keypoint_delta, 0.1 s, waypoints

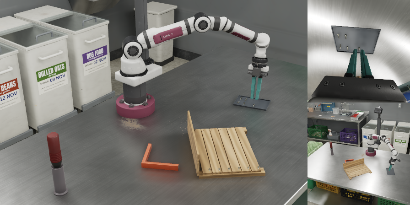R 419 907 1812, -10 98 -18, 90 1 -44, 10. Camera 952, -1 45 89, 100 3 0

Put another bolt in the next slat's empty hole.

R500501499501501501501501501
